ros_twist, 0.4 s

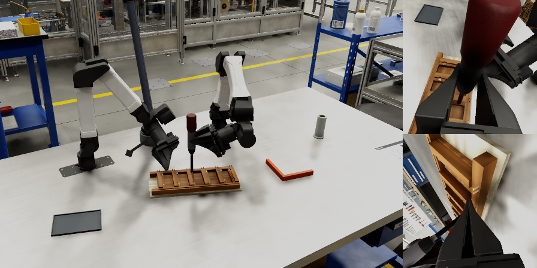R 269 -71 40, 80 16 -57, -59 4 -81, 0. L 328 5 171, -32 -87 -37, -93 36 -2, 29. Camera 1417 -640 873, -75 47 -48, 52 85 2

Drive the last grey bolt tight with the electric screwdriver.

right_twist: {linear: {x: 0.000, y: 0.000, z: 0.000}, angular: {x: 0.00, y: 0.00, z: 0.00}}
right_gripper: {position: 0.000}
left_twist: {linear: {x: 0.000, y: 0.001, z: -0.001}, angular: {x: -0.01, y: 0.00, z: 0.00}}
left_gripper: {position: 0.019}
